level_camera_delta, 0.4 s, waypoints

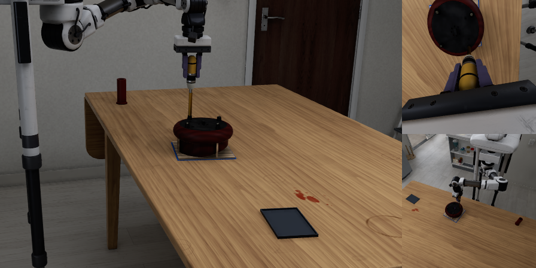R -21 342 1782, -1 100 4, -97 0 -24, 29. Base. Camera 1347, 1 29 96, 100 -3 0

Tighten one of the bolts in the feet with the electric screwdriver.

R503500492506466499487 B500500500
